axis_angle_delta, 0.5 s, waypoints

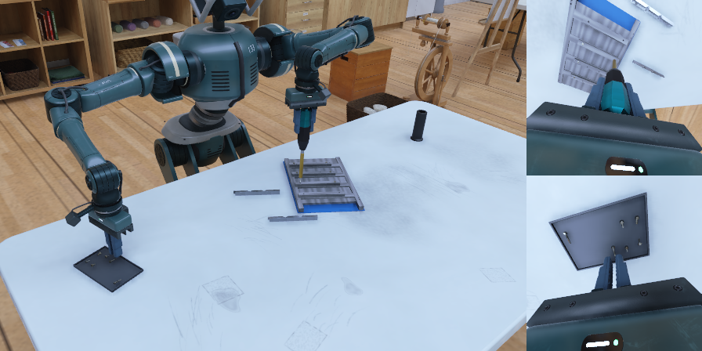R 388 -556 793, 0 1 -100, -97 -25 0, 8. L 403 47 972, 1 0 -100, -35 -94 0, 33. Base. Camera 1356 -873 1575, -67 54 -50, 62 79 3

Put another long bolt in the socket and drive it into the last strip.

right position: 0.0 -0.3 -0.6; rotation: -0.61 0.03 -0.79 1.3; gripper: 0.9
left position: 0.0 0.0 0.1; rotation: -0.85 -0.14 0.50 0.1; gripper: 0.0
base: 0.0 0.0 0.0
